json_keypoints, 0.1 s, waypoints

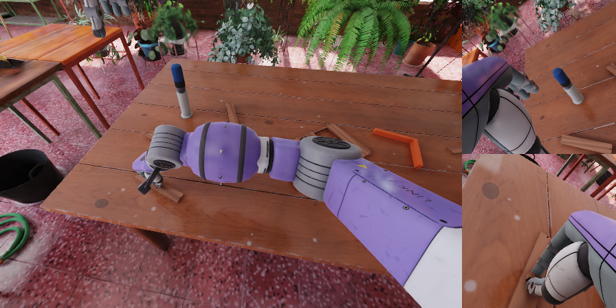R 476 188 19, 0 -2 -100, 56 83 -1, 0, tips 16 38 124, 16 56 125, 7 45 63, -10 43 56. L 561 158 398, 0 0 -100, -100 0 0, 96, tips 15 12 123, 21 -106 124, 4 -106 125, -13 -107 122. Base. Head -5 50. Camera 181 -7 481, 64 -5 -77, -8 -100 0
{"right": {"points": [475.9, 189.4, 139.2, 470.4, 179.2, 19.3, 481.5, 195.9, 19.1], "thumb": [15.5, 38.2, 123.5], "index": [16.1, 56.5, 124.7], "middle": [6.8, 45.2, 62.8], "ring": [-10.0, 42.8, 55.6]}, "left": {"points": [560.8, 158.1, 517.6, 503.0, 158.0, 397.5, 619.0, 158.1, 397.7], "thumb": [15.0, 12.0, 123.1], "index": [21.1, -105.7, 124.2], "middle": [4.0, -106.2, 125.3], "ring": [-12.5, -106.9, 121.5]}, "base": [0.0, 0.0, 0.000], "head": [-0.084, 0.873]}

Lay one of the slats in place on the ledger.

{"right": {"points": [474.9, 189.6, 139.2, 470.3, 179.2, 19.3, 481.5, 195.8, 19.1], "thumb": [16.5, 46.1, 121.2], "index": [18.1, 47.5, 121.7], "ring": [-10.0, 42.9, 55.4]}, "left": {"points": [560.9, 158.4, 517.5, 503.2, 158.3, 397.3, 619.2, 158.4, 397.6]}, "base": [-0.1, -0.2, 0.000], "head": [-0.086, 0.872]}
